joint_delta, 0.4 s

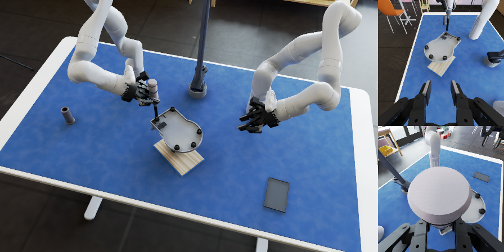R joints -5 22 -9 93 -40 91 -56, 381 -110 348, -38 66 -64, 87 50 0, 34. L joints -70 29 -68 98 -20 75 100, 418 270 350, 0 -72 -70, -100 0 0, 39. Camera 1166 220 1309, -57 -13 -81, -24 97 2

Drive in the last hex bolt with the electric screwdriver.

R503503501508504489504466
